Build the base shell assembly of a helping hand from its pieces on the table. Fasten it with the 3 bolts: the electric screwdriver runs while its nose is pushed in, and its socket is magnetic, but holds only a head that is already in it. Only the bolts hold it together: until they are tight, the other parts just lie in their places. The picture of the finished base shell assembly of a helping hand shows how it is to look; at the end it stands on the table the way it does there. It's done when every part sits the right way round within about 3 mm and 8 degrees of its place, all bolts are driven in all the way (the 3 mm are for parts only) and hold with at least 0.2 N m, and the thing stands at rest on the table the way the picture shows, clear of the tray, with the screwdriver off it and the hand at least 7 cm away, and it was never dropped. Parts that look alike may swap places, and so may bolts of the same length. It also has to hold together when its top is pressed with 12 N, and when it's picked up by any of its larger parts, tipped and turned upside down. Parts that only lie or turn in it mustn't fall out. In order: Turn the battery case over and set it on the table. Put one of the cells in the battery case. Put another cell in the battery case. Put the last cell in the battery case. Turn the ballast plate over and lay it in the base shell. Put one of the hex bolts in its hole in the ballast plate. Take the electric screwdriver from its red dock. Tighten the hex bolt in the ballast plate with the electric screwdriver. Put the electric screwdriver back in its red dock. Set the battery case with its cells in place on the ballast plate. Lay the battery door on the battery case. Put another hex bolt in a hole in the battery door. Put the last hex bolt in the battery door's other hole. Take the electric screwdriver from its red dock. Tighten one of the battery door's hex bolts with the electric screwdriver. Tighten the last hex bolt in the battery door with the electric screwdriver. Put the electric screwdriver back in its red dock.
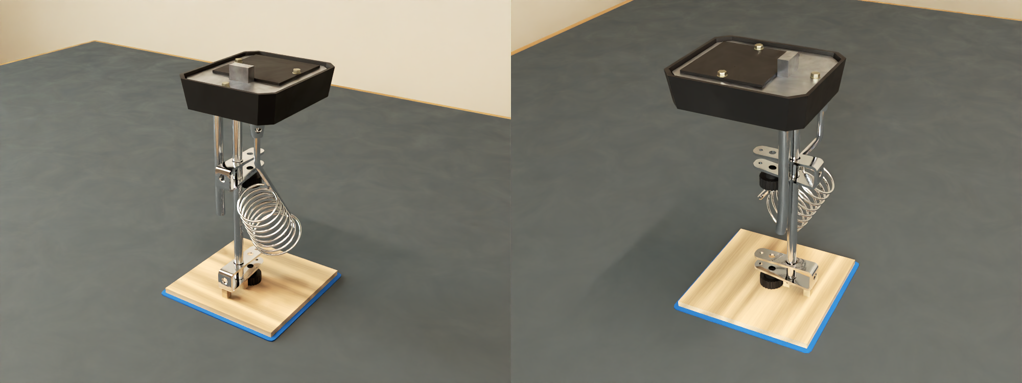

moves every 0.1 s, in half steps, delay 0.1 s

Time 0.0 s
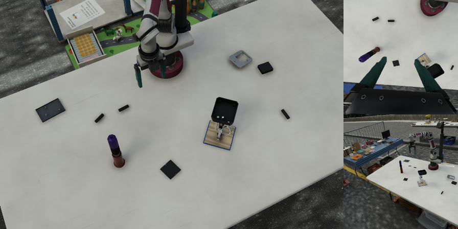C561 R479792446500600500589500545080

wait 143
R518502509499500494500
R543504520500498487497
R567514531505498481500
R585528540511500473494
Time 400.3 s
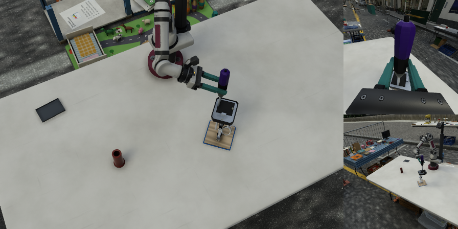C561 R548802445593535487486500401034

hold
hold
R500504503
hold
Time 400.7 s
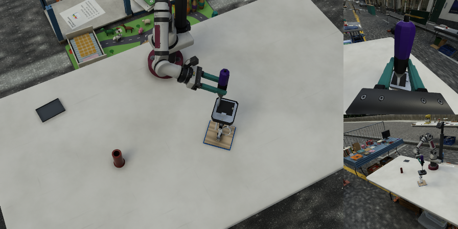C561 R547802445593534486486500401034

R502506504
R503504502
hold
R502504501
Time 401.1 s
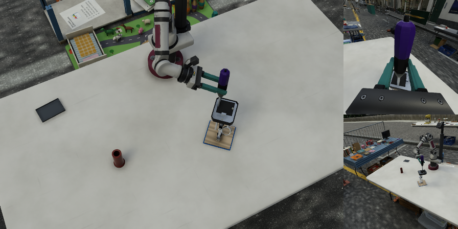C561 R548802445593535486486499401034

R500506500
hold
R500504500
hold
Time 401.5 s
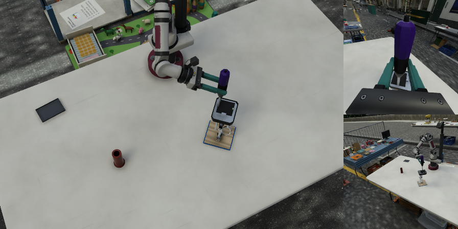C561 R548802445593535487486500401034

R500504503
hold
hold
hold
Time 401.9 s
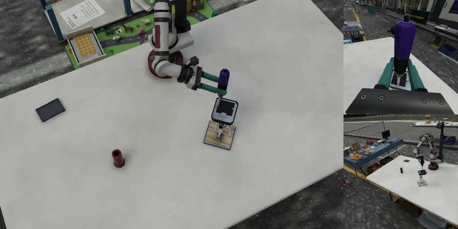C561 R548802445593534486486500401034

hold
hold
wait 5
R502502501
R502498501
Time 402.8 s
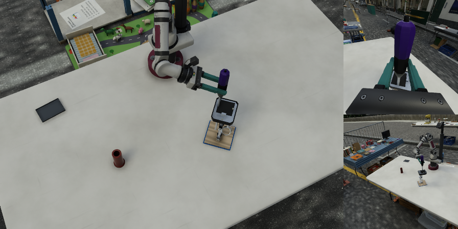C561 R548802445593534486486500401034

R499496502
R497492500
R501480498500500500500
R509464494499500502500
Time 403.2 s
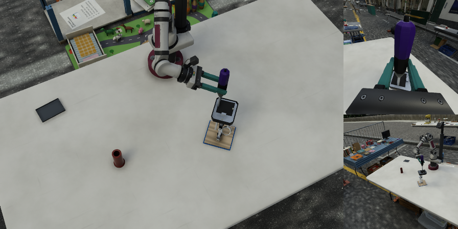C561 R548800445593535487486500401034

R534464488496500499500
R559472482
R567484481
R561496483501502498500
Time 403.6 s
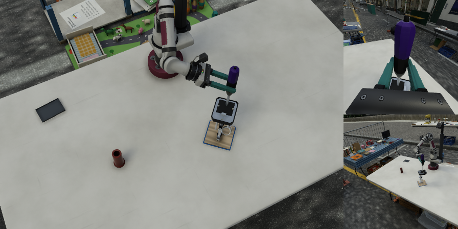C561 R557794442593535487486499401034

R538506489503502500500
R519514495
R508510499501500498500
hold
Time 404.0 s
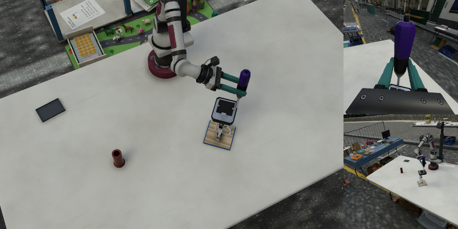C561 R564797440593535486485500401034

R498500499
hold
R500498500
hold
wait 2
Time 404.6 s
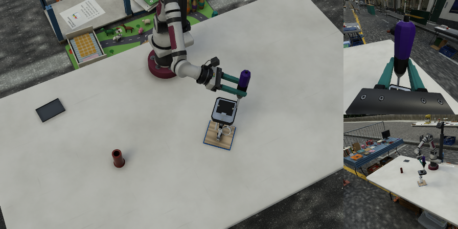C561 R564797440593535486485500401034

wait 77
R497500500
R493502502
R488504503
R485504503498500499500
R486504505
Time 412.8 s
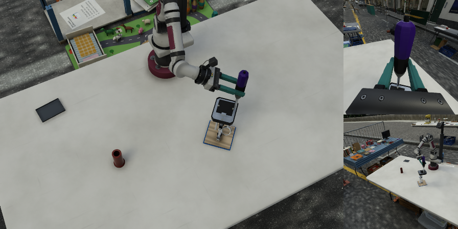C561 R562798440593534486485500401034

R493504502
R499504502
hold
R500500500
